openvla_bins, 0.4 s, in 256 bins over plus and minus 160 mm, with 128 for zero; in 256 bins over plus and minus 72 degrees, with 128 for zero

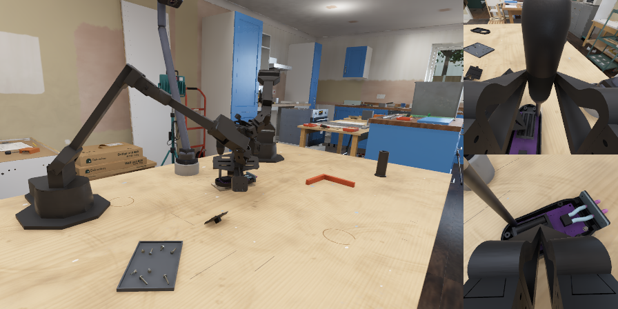R 1 73 961, -14 50 85, 99 1 16, 0. L -37 -55 949, -81 42 -40, -52 -21 83, 32. Camera 337, 4 -97 -23

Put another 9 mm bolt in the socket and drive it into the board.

128 128 128 128 128 128 0 128 128 128 128 128 128 105
